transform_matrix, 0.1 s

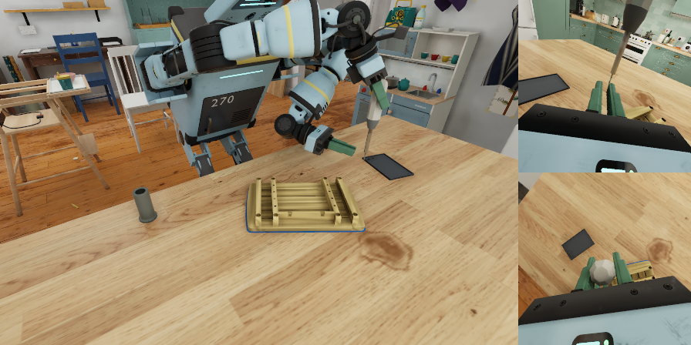R 636 132 281, 33 41 -85, 78 -63 0, 30. L 585 116 124, 90 42 -14, 43 -90 4, 10. Base. Camera 1020 -490 506, -70 46 -55, 56 83 -1
right matrix: 0.533 0.780 0.329 0.636 0.666 -0.626 0.406 0.132 0.522 0.003 -0.853 0.281; gripper: 0.030
left matrix: 0.111 0.431 0.896 0.585 0.092 -0.902 0.422 0.116 0.990 0.036 -0.139 0.124; gripper: 0.010
base: 0.000 0.000 0.000

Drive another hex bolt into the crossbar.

right matrix: 0.533 0.779 0.330 0.636 0.665 -0.627 0.406 0.128 0.523 0.003 -0.852 0.282; gripper: 0.000
left matrix: 0.194 0.501 0.843 0.580 0.206 -0.861 0.465 0.136 0.959 0.084 -0.270 0.118
